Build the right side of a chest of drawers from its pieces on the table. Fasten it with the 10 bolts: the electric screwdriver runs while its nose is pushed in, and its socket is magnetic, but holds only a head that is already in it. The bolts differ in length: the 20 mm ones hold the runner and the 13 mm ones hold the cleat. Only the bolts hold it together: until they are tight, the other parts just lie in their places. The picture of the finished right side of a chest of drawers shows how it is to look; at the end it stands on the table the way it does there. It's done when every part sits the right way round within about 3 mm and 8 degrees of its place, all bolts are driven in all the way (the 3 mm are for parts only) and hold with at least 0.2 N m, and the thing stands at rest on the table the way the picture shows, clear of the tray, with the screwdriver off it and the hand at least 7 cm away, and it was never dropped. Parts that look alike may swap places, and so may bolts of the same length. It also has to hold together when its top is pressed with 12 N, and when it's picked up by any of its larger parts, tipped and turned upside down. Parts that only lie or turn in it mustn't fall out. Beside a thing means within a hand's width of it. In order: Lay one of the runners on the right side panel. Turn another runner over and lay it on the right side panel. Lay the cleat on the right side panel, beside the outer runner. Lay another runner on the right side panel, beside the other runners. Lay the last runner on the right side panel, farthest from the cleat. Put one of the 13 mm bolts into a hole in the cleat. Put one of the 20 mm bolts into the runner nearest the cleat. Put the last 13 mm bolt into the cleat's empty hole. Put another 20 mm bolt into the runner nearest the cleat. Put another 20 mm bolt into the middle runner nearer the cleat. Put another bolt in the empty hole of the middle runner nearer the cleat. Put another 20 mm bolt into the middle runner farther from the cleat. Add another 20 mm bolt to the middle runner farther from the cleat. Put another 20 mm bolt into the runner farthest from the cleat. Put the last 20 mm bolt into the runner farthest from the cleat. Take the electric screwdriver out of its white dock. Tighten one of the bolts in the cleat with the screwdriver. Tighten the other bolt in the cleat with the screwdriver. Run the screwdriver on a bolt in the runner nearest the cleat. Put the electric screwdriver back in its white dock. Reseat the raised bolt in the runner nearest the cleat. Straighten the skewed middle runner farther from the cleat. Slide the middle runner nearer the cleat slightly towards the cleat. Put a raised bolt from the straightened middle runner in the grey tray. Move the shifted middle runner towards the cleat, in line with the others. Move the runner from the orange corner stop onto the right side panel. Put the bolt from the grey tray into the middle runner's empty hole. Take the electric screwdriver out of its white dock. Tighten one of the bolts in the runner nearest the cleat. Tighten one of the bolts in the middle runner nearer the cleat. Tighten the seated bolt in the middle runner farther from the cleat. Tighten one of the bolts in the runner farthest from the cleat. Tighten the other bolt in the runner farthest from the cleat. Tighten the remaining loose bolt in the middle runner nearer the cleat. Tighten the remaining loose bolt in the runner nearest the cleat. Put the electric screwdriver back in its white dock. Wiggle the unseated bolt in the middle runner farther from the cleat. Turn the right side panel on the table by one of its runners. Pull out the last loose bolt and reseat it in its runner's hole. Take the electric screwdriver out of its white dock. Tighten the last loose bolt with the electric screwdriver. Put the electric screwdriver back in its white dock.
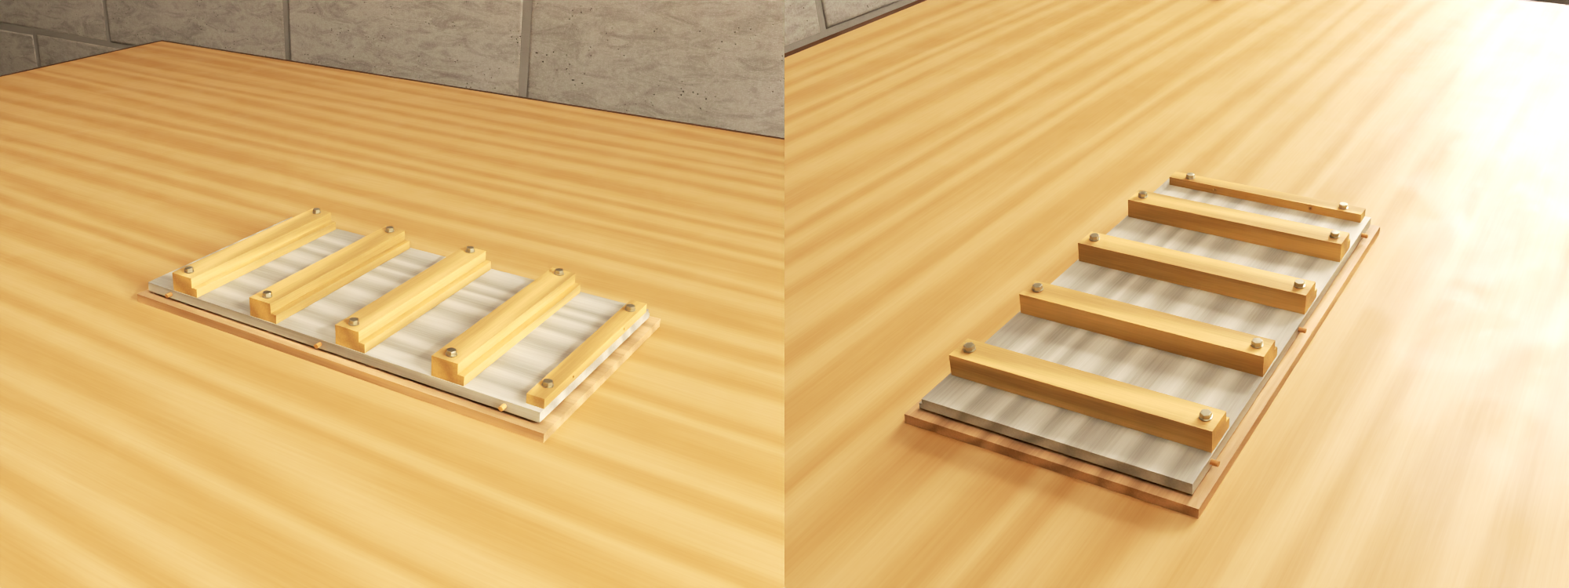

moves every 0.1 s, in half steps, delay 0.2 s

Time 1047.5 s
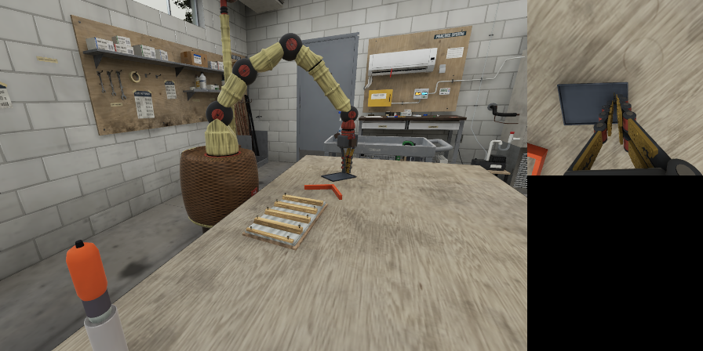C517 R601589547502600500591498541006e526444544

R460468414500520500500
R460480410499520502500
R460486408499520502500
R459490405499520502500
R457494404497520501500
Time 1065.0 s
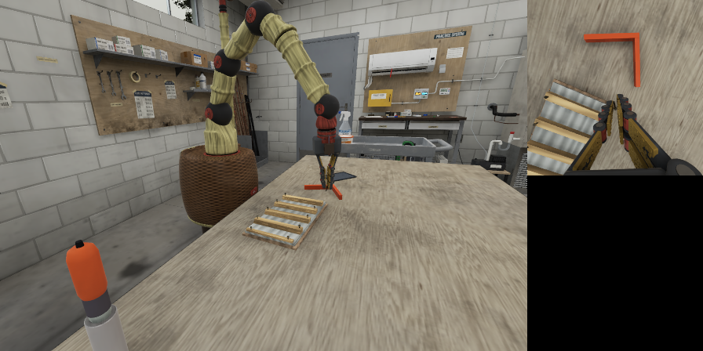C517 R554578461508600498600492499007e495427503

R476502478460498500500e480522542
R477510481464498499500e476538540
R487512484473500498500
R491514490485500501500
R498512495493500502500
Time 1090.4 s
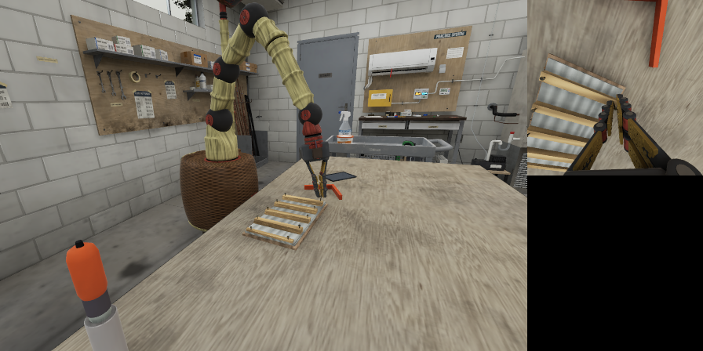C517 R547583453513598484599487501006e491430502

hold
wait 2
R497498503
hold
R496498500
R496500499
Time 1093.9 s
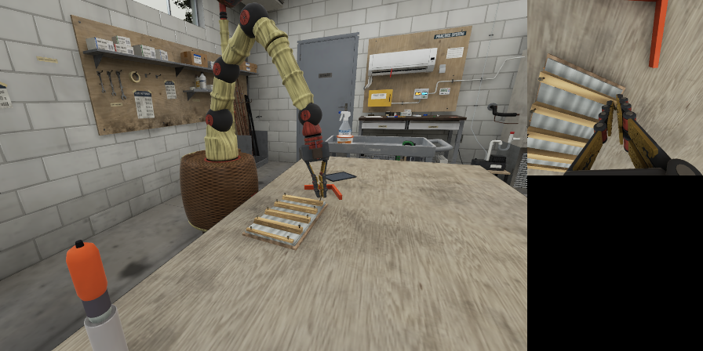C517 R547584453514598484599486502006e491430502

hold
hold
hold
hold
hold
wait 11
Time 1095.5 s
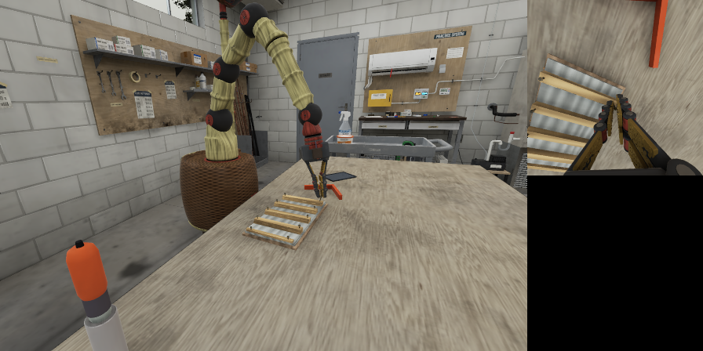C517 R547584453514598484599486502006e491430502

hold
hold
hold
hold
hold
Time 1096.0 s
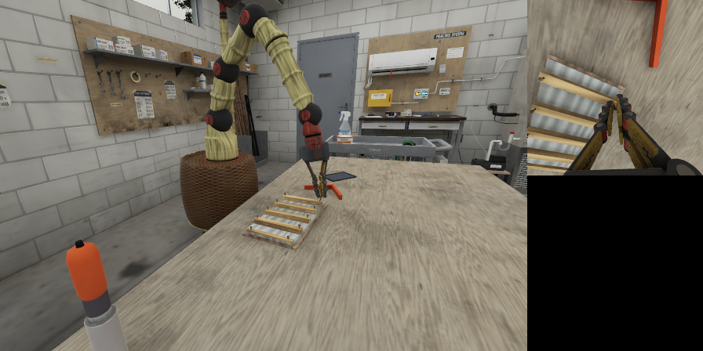C517 R547584453514598484599486502006e491430502

hold
R497498501
R497496501
R497492501
R498486499
R498486499
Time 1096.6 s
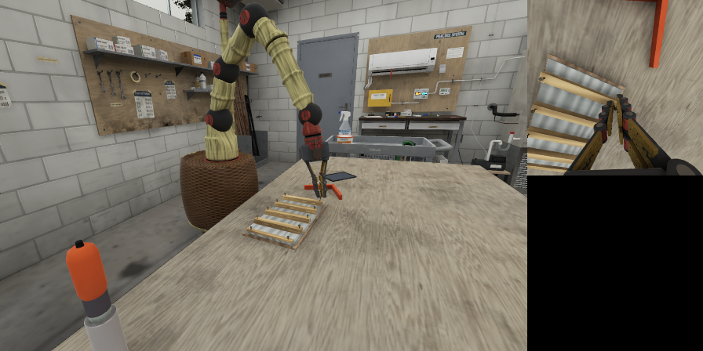C517 R547583454513598484599487502006e491430503

R499490502
R499494502
hold
hold
hold
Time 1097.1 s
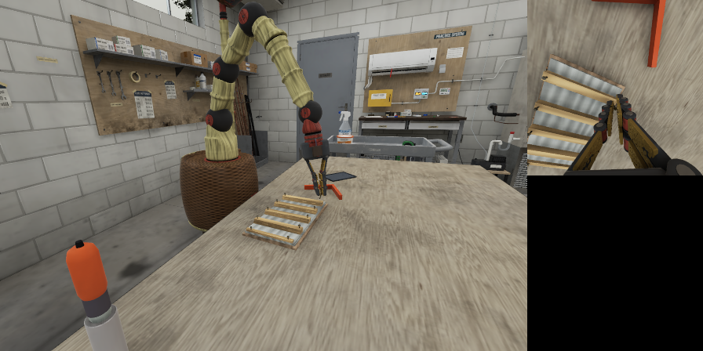C517 R547582453513598484599487502006e490429503

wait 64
R500498500502500501500
R500500500
R501502498504500500500
R500504500504500500500
R498502499
hold
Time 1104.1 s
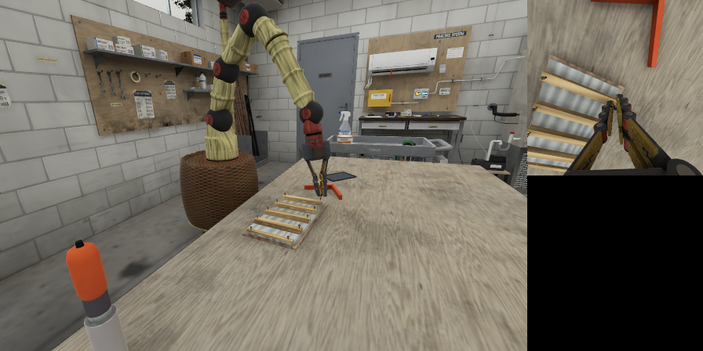C517 R548582453513598486599487501006e490430502

R497500501
hold
hold
hold
R498498499
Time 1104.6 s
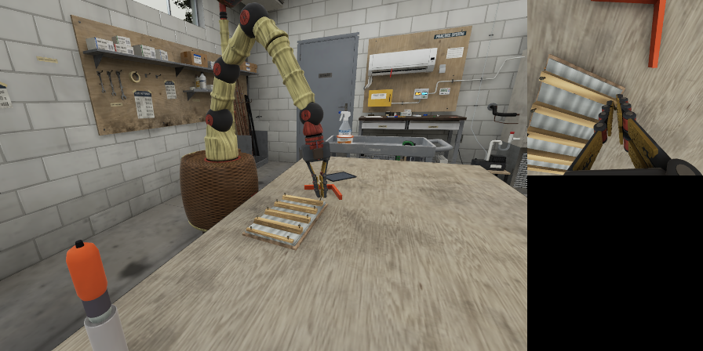C517 R548583453513598487599487501006e491431502

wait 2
R501496503
R499496504
hold
R497498501
R501498498
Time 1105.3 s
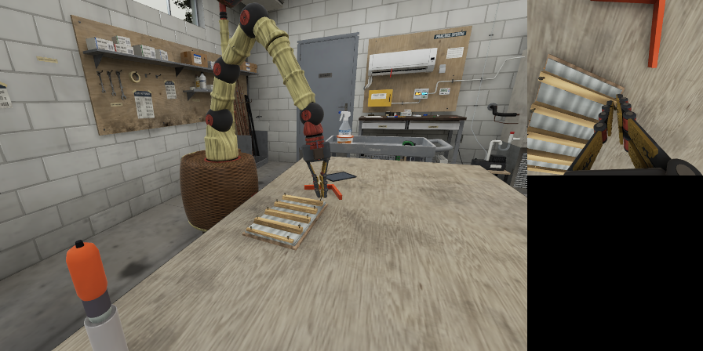C517 R548583453513598487599487501006e491431502

R500498500
R499498504
R497498503
R496498500
hold
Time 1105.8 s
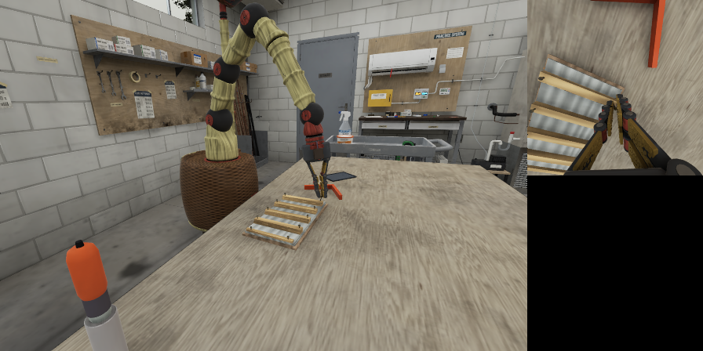C517 R548584453513598487599487501006e491431502

hold
R499500502
hold
hold
hold
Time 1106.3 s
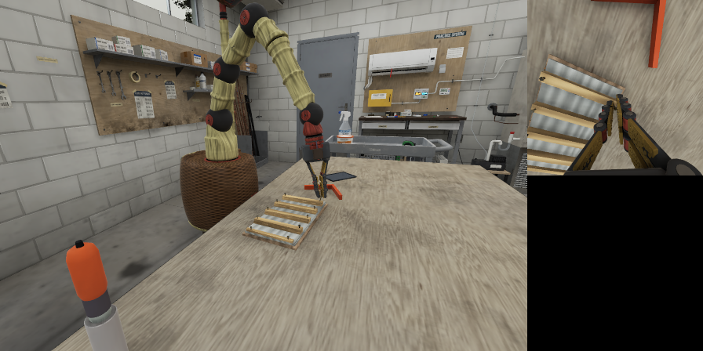C517 R548584453513598487599487501006e491431501

hold
hold
hold
hold
hold
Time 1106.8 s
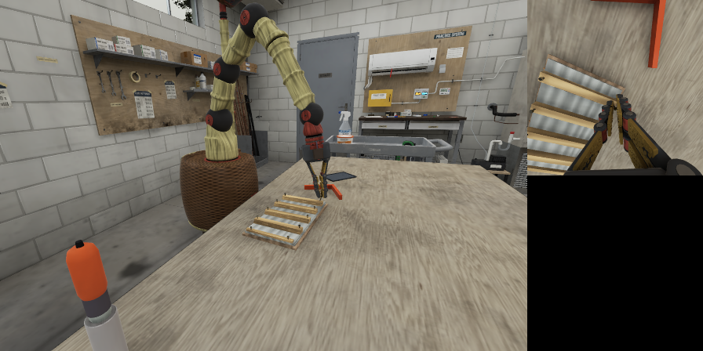C517 R548584453513598487599487501006e491431501

hold
hold
hold
hold
hold
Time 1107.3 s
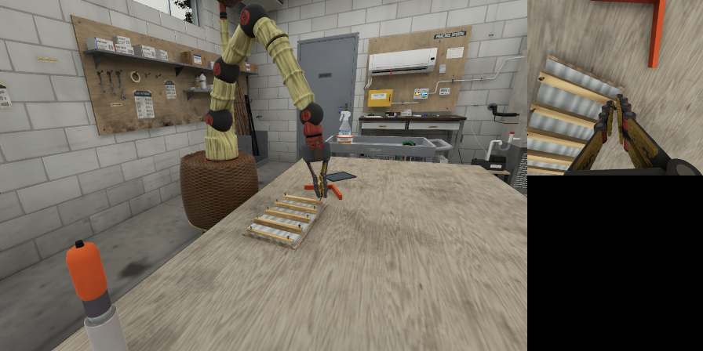C517 R548584453513598487599487501006e491431501

hold
hold
hold
hold
hold
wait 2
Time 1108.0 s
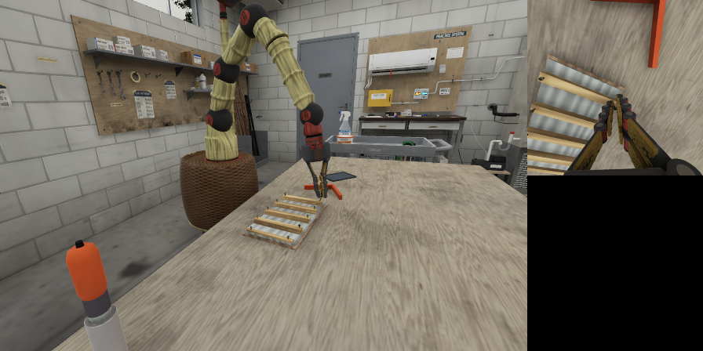C517 R548584453513598487599487501006e491431501

hold
hold
hold
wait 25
R497498501
R497496501
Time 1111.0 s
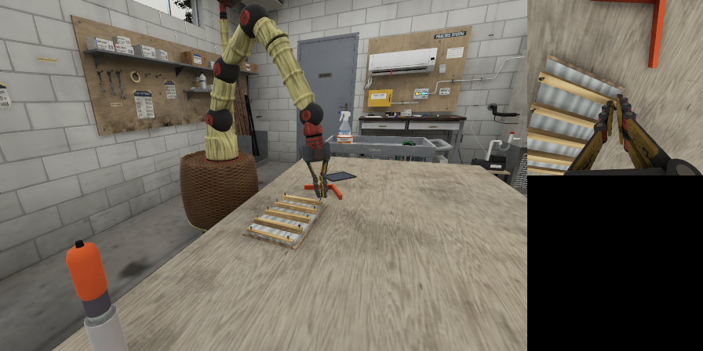C517 R548584453513598487599487501006e491431501

R497490501
R500486500
R500486500
R499490502
R497492501
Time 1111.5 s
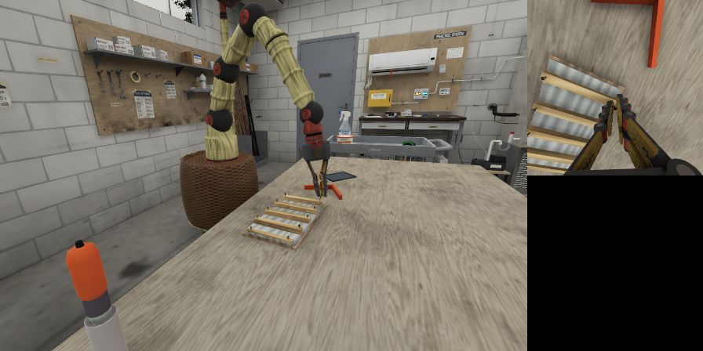C517 R548582453513598487599487501006e491430502

hold
hold
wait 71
R498498499504500500500
R498502499511500500500
R499504497517500500500
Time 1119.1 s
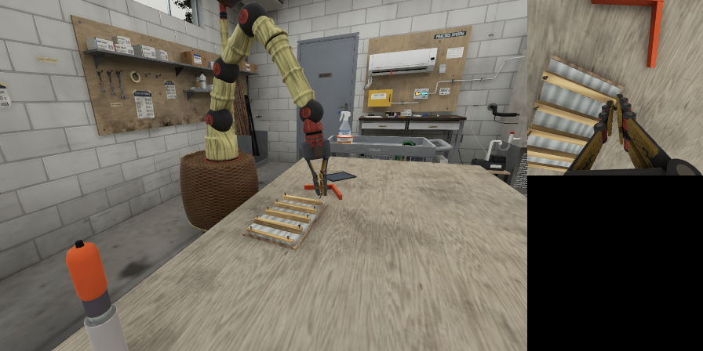C517 R548582453513598487599487501006e490430502

R499506497520500499500
R498504499518500498500
R497502501
R497500503
hold
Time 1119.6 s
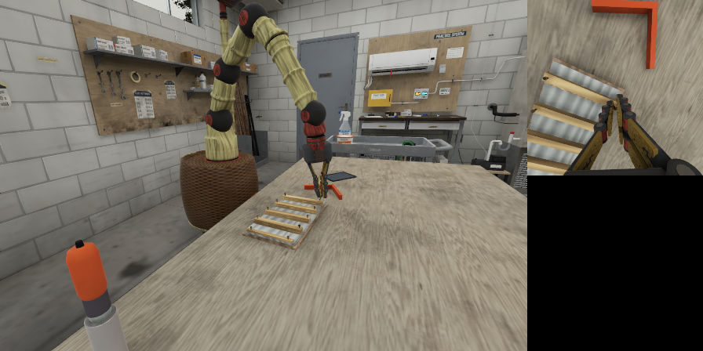C517 R548583453513599500599487499006e491432497

R499498502
hold
R497498501
hold
R498498499
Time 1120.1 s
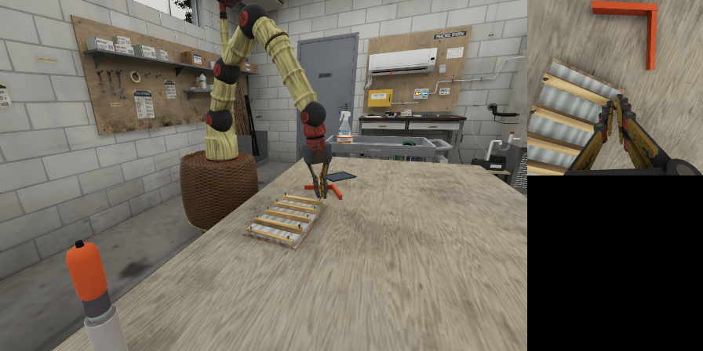C517 R548584453514599501599486499006e491433496

R499498502
hold
R497498503
R496498500
R498498499
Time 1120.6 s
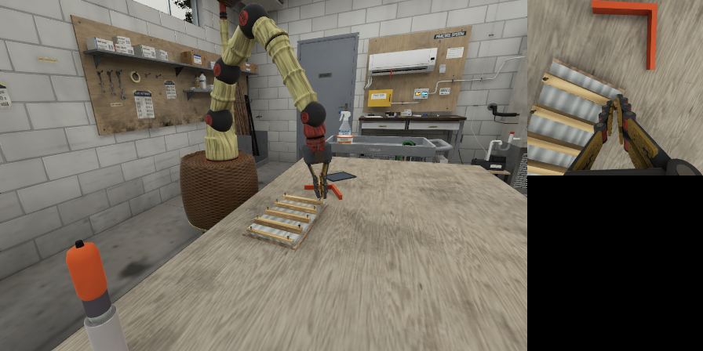C517 R547584453514599501599486499006e491433496

hold
R499498502
hold
R497498501
hold
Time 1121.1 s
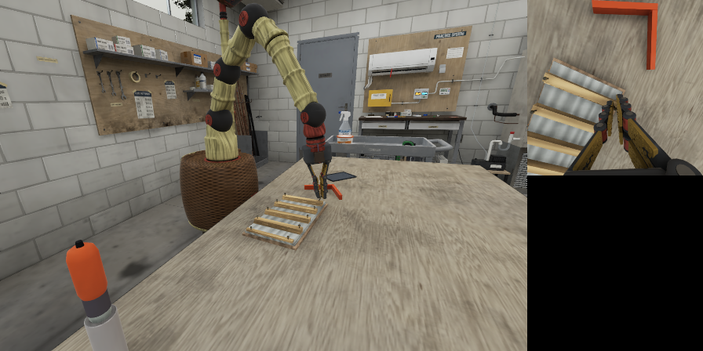C517 R547584453514599501599486499006e491433496

R499500502
hold
R499502502
hold
hold
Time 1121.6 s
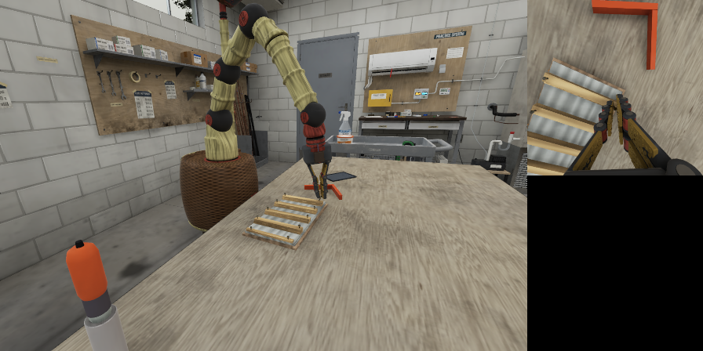C517 R547584453514599501599486499006e491433496

hold
hold
hold
hold
hold
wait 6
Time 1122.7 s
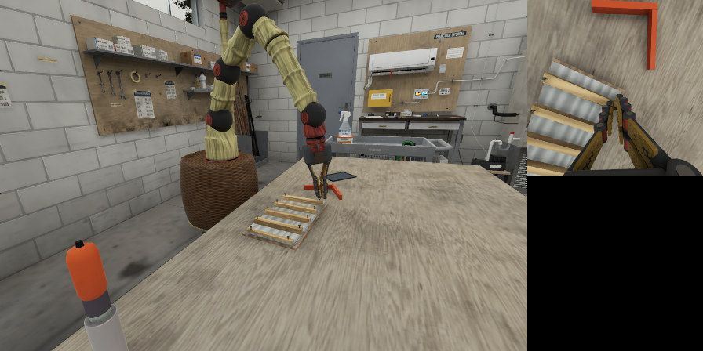C517 R547584453514599501599486499006e491433496

hold
hold
hold
hold
hold
hold
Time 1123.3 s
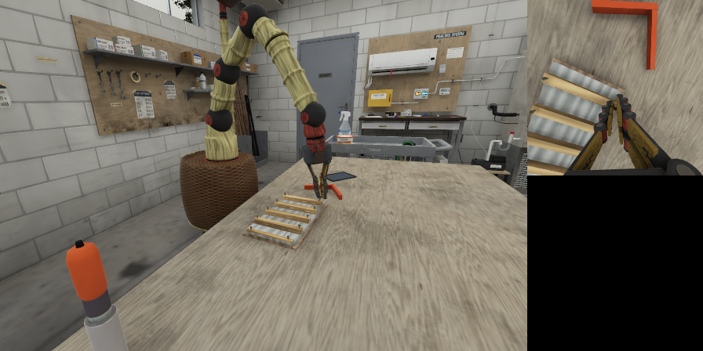C517 R547584453514599501599486499006e491433496

hold
hold
hold
hold
hold
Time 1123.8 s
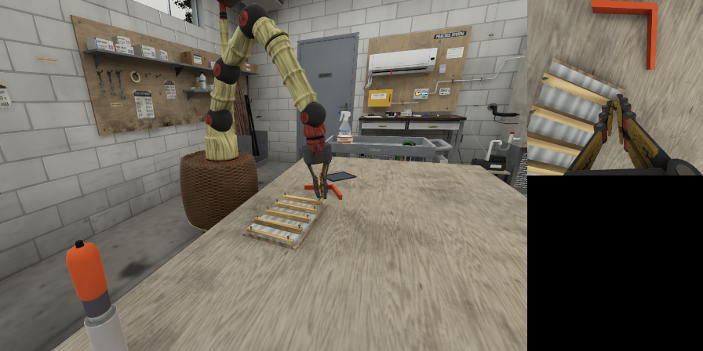C517 R547584453514599501599486499006e491433496

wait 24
R497498501
R497492501
R497488501
R499486502
R497490501
